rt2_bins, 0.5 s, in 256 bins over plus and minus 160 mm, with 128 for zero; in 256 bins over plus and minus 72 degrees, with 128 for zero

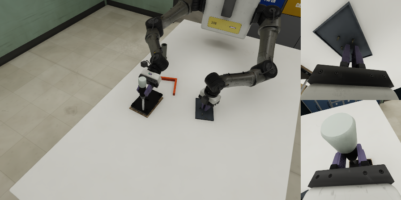R 826 -169 164, 91 -2 -41, -2 -100 0, 31. L 649 114 32, 4 -2 -100, 35 94 0, 10. Base. Camera 1404 203 865, -58 -33 -74, -50 87 0

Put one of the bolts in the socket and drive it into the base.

0 127 128 125 128 128 128 254 128 128 128 128 128 128 228 128 128 128
